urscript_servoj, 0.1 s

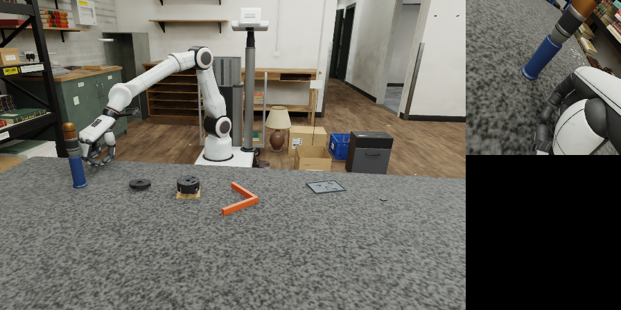R joints 42 10 104 7 33 -31, 557 -384 17, 3 -1 -100, 86 -51 3, 0, tips 25 50 155, 26 80 156, 9 63 92, -14 60 81, -31 58 74. Torso joints 233. Base. Camera 1567 256 487, -92 -11 -36, -12 99 1
servoj([0.7380, 0.1729, 1.8156, 0.1244, 0.5803, -0.5479])
rq_move(255)
set_thumb([0.025, 0.050, 0.155])
set_index([0.026, 0.080, 0.156])
set_middle([0.009, 0.063, 0.092])
set_ring([-0.014, 0.060, 0.081])
set_little([-0.031, 0.058, 0.074])
set_torso([0.233])
set_base([0.000, 0.000, 0.0000])

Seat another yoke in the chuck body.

servoj([0.7172, 0.1438, 1.8384, 0.1342, 0.5925, -0.5726])
rq_move(254)
set_thumb([0.025, 0.053, 0.153])
set_index([0.027, 0.076, 0.155])
set_ring([-0.015, 0.060, 0.081])
set_base([0.000, 0.000, -0.0001])
